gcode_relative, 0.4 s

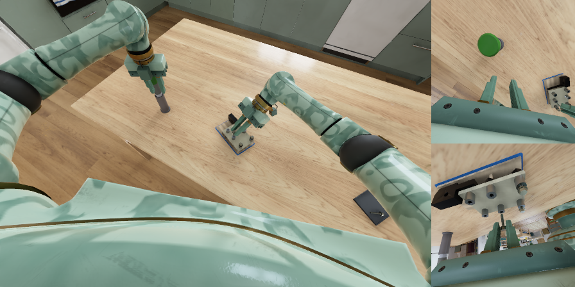R 453 -5 90, -43 51 -74, -75 -66 -1, 13. L 510 301 191, 0 0 -100, 19 -98 0, 29. Base. Camera 126 12 601, 45 9 -89, 19 -98 0

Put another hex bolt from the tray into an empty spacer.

T1 G91 G1 X0.7 Y-1.9 Z-7.7 A0.0 B0.0 C0.0 S3.7
